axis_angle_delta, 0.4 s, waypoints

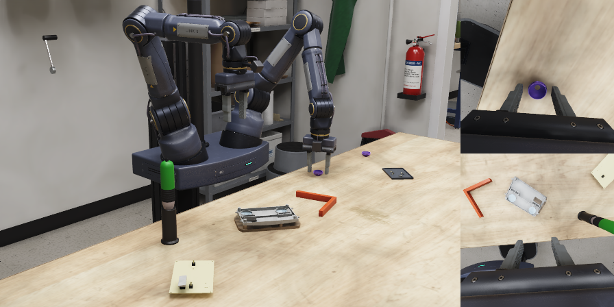R 430 -276 308, 0 -1 -100, 0 -100 1, 51. L 371 217 23, -1 0 -100, 93 37 -1, 52. Base. Camera 1477 -1374 644, -67 69 -28, 72 70 0

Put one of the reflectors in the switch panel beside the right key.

right position: 0.0 0.0 0.0
left position: 0.1 0.0 -0.4; rotation: -0.33 -0.94 0.02 0.1; gripper: 1.2
base: 0.0 0.0 0.0
